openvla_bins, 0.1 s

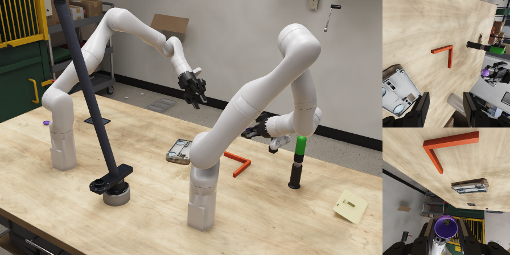R 224 16 1573, -49 12 86, -79 36 -50, 34. L 37 -115 1804, 43 85 -31, 56 -52 -65, 50. Camera 917, 2 -89 -45

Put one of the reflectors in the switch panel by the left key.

121 116 140 137 125 135 74 131 122 128 119 135 119 149
